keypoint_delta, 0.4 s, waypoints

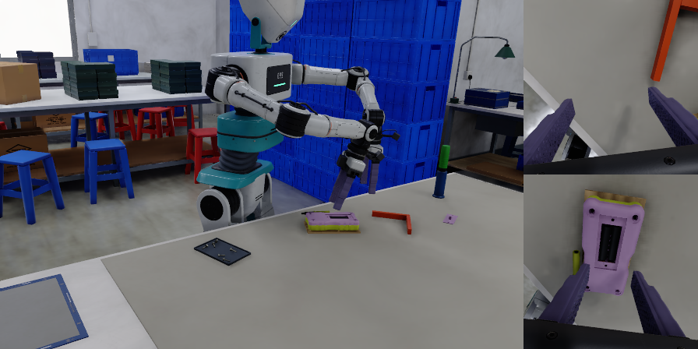R 260 545 1409, -31 95 -4, 6 -2 -100, 58. L 414 550 1609, 0 100 0, 6 0 -100, 102. Base. Camera 1401, 1 31 95, 100 -3 0

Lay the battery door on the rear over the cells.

R511497515498501497504501498 L504498520505498498493500497 B500500540
